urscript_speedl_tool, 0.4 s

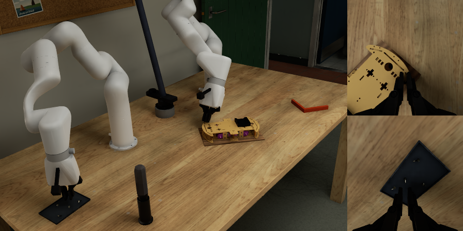R -406 759 1013, 0 100 3, -100 0 -4, 10. L 109 738 1499, -32 87 -36, -74 1 68, 6. Camera 815, -3 44 90, 100 6 0

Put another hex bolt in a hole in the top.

speedl(in_tool([0.000, 0.000, 0.000, 0.00, 0.00, 0.00]), a=5) # right
rq_move(226) # right
speedl(in_tool([-0.004, -0.001, 0.006, 0.00, 0.00, 0.00]), a=5) # left
rq_move(255) # left
